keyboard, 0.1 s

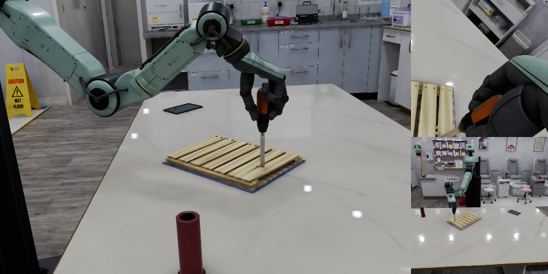R 129 274 992, 1 100 1, 96 -1 28, 19, tips 18 37 148, 31 74 149, 8 76 150, -14 52 67. Base. Camera 445, -2 32 95, 100 5 0

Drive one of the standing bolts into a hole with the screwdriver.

> x15
